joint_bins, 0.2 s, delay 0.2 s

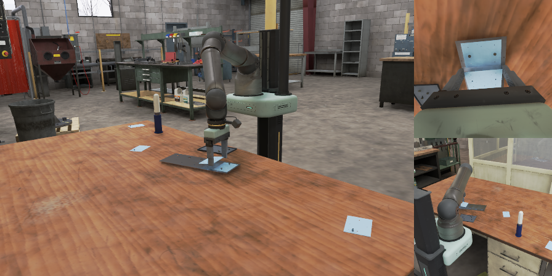R joints -20 69 31 68 -36 53 -54, 562 385 797, -1 0 -100, 94 35 -1, 89. Torso joints 557. Base. Camera 1322 1353 1209, -57 -78 -26, -80 60 -3

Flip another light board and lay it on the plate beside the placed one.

128 130 127 127 128 127 128 197 128 128 128 128
